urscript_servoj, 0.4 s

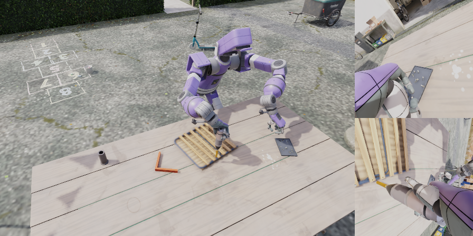R joints 106 43 -31 56 83 -92 -132, 685 -353 206, 77 2 -64, -36 84 -40, 0, tips 70 93 79, 21 43 90, 5 40 76, -13 44 51. L joints 136 14 -114 77 72 -74 95, 649 53 85, -7 -1 -100, -89 -45 6, 4, tips 18 -33 106, 18 -61 107, 6 -44 74, -10 -40 66. Torso joints 308. Base. Camera 1320 -912 1063, -70 31 -64, 42 91 -1
servoj([1.8582, 0.7567, -0.5485, 0.9851, 1.4513, -1.6072, -2.3076]) # right
rq_move(255) # right
set_thumb([0.070, 0.093, 0.079]) # right
set_index([0.021, 0.043, 0.090]) # right
set_middle([0.005, 0.040, 0.076]) # right
set_ring([-0.013, 0.044, 0.051]) # right
servoj([2.3709, 0.2399, -1.9901, 1.3399, 1.2525, -1.2882, 1.6564]) # left
rq_move(244) # left
set_thumb([0.018, -0.033, 0.106]) # left
set_index([0.018, -0.061, 0.107]) # left
set_middle([0.006, -0.044, 0.074]) # left
set_ring([-0.010, -0.040, 0.066]) # left
set_torso([0.308])
set_base([0.000, 0.000, 0.0000])

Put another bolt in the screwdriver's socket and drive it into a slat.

servoj([1.8638, 0.7554, -0.5510, 0.9829, 1.4502, -1.6140, -2.3035]) # right
set_thumb([0.065, 0.095, 0.081]) # right
set_index([0.021, 0.042, 0.084]) # right
set_middle([0.005, 0.041, 0.070]) # right
set_ring([-0.013, 0.046, 0.048]) # right
servoj([2.3178, 0.2225, -1.9878, 1.2535, 1.2447, -1.3774, 2.1097]) # left
set_thumb([0.018, -0.033, 0.107]) # left
